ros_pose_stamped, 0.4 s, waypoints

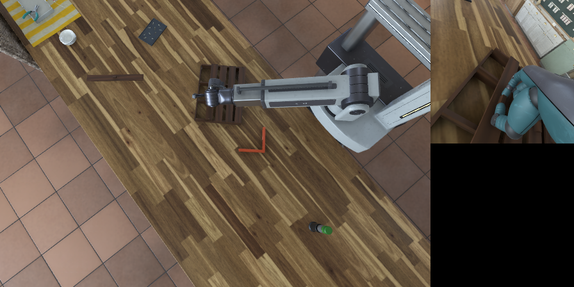R 401 -463 45, 3 -1 -100, -72 -70 -2, 0, tips 18 33 104, 19 62 105, 7 32 70, -8 29 64, -17 31 56. Base. Camera 726 7 1434, -12 -17 -98, -78 62 -2
pose: {position: {x: 0.4013, y: -0.4627, z: 0.0455}, orientation: {x: -0.920, y: 0.390, z: -0.017, w: 0.004}}
gripper: {position: 0.0000}
thumb: {thumb_x: 0.0178, thumb_y: 0.0333, thumb_z: 0.1039}
index: {index_x: 0.0185, index_y: 0.0616, index_z: 0.1047}
middle: {middle_x: 0.0069, middle_y: 0.0325, middle_z: 0.0699}
ring: {ring_x: -0.0076, ring_y: 0.0289, ring_z: 0.0639}
little: {little_x: -0.0168, little_y: 0.0308, little_z: 0.0563}
base: {forward: 0.0000, left: 0.0000, turn_left: 0.000}

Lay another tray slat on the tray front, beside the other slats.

pose: {position: {x: 0.4006, y: -0.4628, z: 0.0410}, orientation: {x: -0.920, y: 0.390, z: -0.017, w: 0.004}}
thumb: {thumb_x: 0.0176, thumb_y: 0.0354, thumb_z: 0.1024}
index: {index_x: 0.0194, index_y: 0.0553, index_z: 0.1013}
middle: {middle_x: 0.0069, middle_y: 0.0323, middle_z: 0.0707}
ring: {ring_x: -0.0080, ring_y: 0.0287, ring_z: 0.0634}
little: {little_x: -0.0161, little_y: 0.0308, little_z: 0.0577}
base: {forward: 0.0003, left: 0.0002, turn_left: 0.000}
